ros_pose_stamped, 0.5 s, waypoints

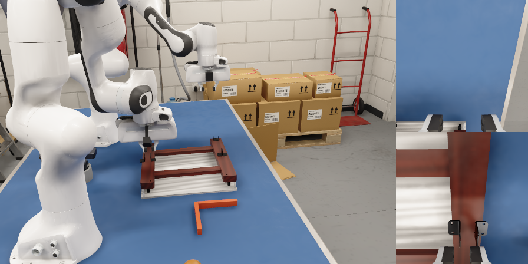R 261 -10 105, 0 1 -100, -100 1 0, 17. L 530 390 198, 0 0 -100, 100 -1 0, 41. Camera 319 -1138 618, 9 92 -38, 99 -11 -3
right_pose: {position: {x: 0.2609, y: -0.0099, z: 0.1047}, orientation: {x: -0.704, y: 0.710, z: 0.003, w: 0.003}}
right_gripper: {position: 0.0167}
left_pose: {position: {x: 0.5299, y: 0.3904, z: 0.1980}, orientation: {x: 0.709, y: 0.705, z: 0.000, w: 0.001}}
left_gripper: {position: 0.0411}

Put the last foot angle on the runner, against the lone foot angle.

right_pose: {position: {x: 0.2535, y: -0.0114, z: 0.1052}, orientation: {x: -0.704, y: 0.710, z: 0.001, w: 0.000}}
right_gripper: {position: 0.0309}
left_pose: {position: {x: 0.5300, y: 0.3905, z: 0.1979}, orientation: {x: 0.709, y: 0.705, z: 0.000, w: 0.001}}
